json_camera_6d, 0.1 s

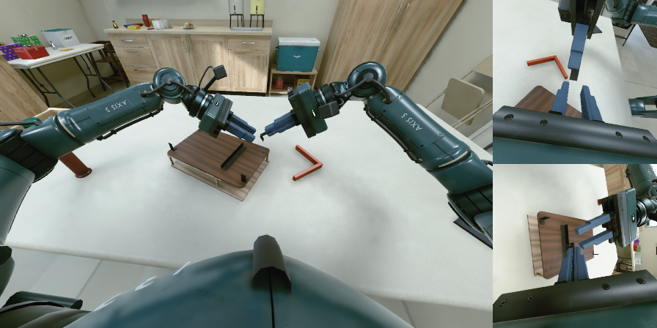R 63 -88 423, -81 35 46, -56 -68 -47, 1. L 10 -78 427, 84 44 32, -10 70 -71, 22. Base. Head 6 45. Camera 441, 0 -71 -71
{"right": {"position": [0.063, -0.088, 0.423], "rotation": [-0.151, 0.640, -0.753, -0.563, -0.682, -0.467], "gripper": 0.001}, "left": {"position": [0.010, -0.078, 0.427], "rotation": [0.531, -0.562, -0.635, -0.100, 0.702, -0.705], "gripper": 0.022}, "base": [0.000, 0.000, 0.000], "head": [0.104, 0.785]}

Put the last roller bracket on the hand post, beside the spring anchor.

{"right": {"position": [0.065, -0.098, 0.422], "rotation": [-0.290, 0.503, -0.814, -0.597, -0.760, -0.257], "gripper": 0.003}, "left": {"position": [-0.010, -0.088, 0.420], "rotation": [0.530, -0.562, -0.635, -0.102, 0.701, -0.706], "gripper": 0.022}, "base": [0.000, 0.000, 0.000], "head": [0.107, 0.787]}
